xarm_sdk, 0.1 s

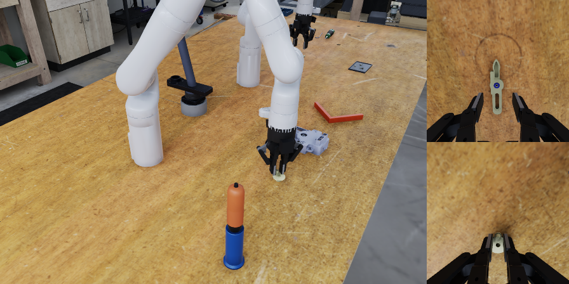R 441 -199 39, 0 0 -100, 71 70 0, 18. L 138 703 84, 0 0 -100, 98 -22 0, 50. Camera 752 -1003 692, -46 69 -56, 84 55 -1
right.set_servo_cartesian([440.6, -199.3, 39.0, -180.0, 0.4, 134.6])
right.set_gripper_position(180)
left.set_servo_cartesian([138.2, 703.1, 84.4, -180.0, -0.1, 77.3])
left.set_gripper_position(500)

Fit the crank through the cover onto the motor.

right.set_servo_cartesian([441.0, -199.2, 36.1, -180.0, 0.1, 134.6])
right.set_gripper_position(178)
left.set_servo_cartesian([138.2, 703.2, 84.4, -179.9, -0.1, 77.3])
